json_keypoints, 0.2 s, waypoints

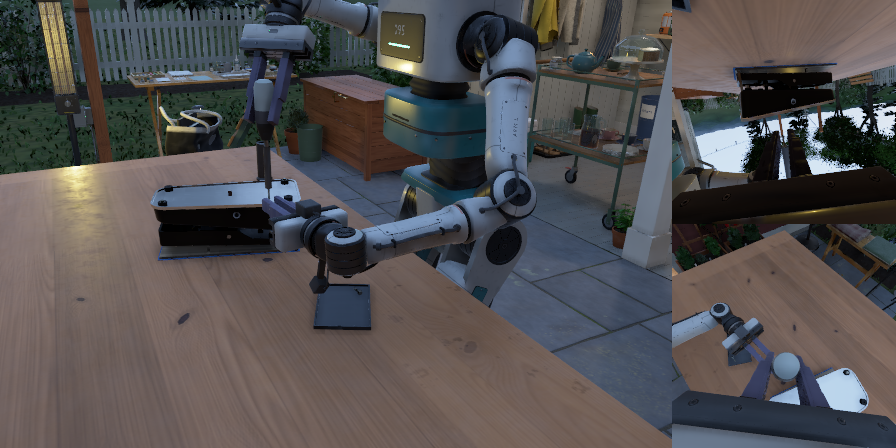R 504 159 1071, 35 37 -86, 72 -69 0, 37. L 495 174 904, 17 -98 -2, 98 17 0, 14. Base. Camera 754 1157 1282, -34 -86 -38, -93 37 0
{"right": {"points": [462.3, 115.3, 1174.4, 484.0, 178.7, 1070.9, 525.0, 139.6, 1071.0]}, "left": {"points": [474.5, 292.6, 906.7, 511.8, 177.4, 904.5, 478.7, 171.5, 904.5]}, "base": [0.0, 0.0, 0.000]}

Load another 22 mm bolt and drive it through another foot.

{"right": {"points": [449.4, 102.4, 1180.6, 484.2, 153.3, 1077.2, 498.7, 139.4, 1077.3]}, "left": {"points": [470.7, 306.1, 912.8, 504.1, 190.6, 898.0, 470.8, 185.9, 897.5]}, "base": [0.0, -0.1, 0.000]}
